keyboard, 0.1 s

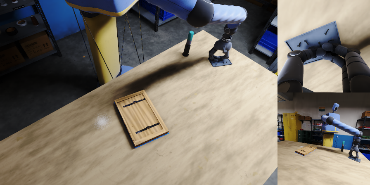R 579 950 1009, 0 100 0, -98 0 22, 0, tips 0 -5 156, 15 5 158, -15 4 158. Base. Camera 954, 0 80 60, 100 -1 0

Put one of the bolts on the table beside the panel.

> r3 thumb 0 -1 2
